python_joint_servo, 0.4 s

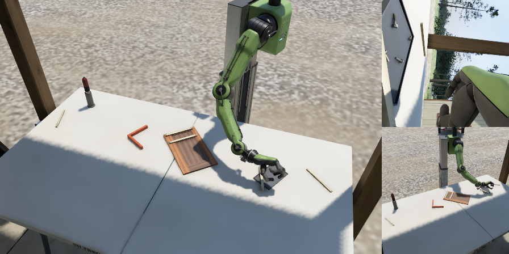R joints -10 46 57 37 -14, 466 -557 89, 78 -49 -40, 62 72 32, 7, tips 17 31 106, 18 63 108, 6 43 74, -10 40 66. Torso joints 762. Base. Camera 780 -1505 1197, -49 58 -65, 76 64 -1
arm.servo_j([-0.178, 0.807, 0.993, 0.642, -0.245])
arm.gripper.move(0.007)
arm.move_thumb(0.017, 0.031, 0.106)
arm.move_index(0.018, 0.063, 0.108)
arm.move_middle(0.006, 0.043, 0.074)
arm.move_ring(-0.010, 0.040, 0.066)
torso.move(0.762)
base.move(0.000, 0.000, 0.000)

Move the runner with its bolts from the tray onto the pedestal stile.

arm.servo_j([-0.251, 0.873, 1.123, 0.451, 0.070])
arm.move_index(0.018, 0.062, 0.107)
arm.move_middle(0.006, 0.043, 0.073)
base.move(0.000, 0.000, 0.001)
